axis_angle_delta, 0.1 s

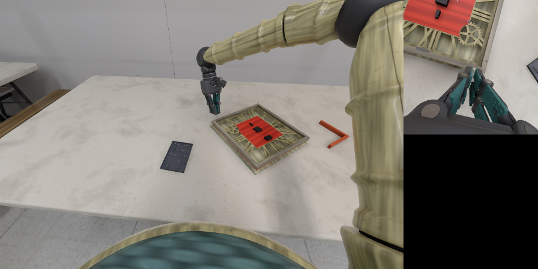R 745 12 834, -27 -22 -94, -59 81 -1, 6. Base. Head 6 44. Camera 132 9 1264, 71 8 -70, 11 -99 0

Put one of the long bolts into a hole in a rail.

position: -0.3 -0.2 -0.4; gripper: 0.6
base: 0.0 0.0 0.0
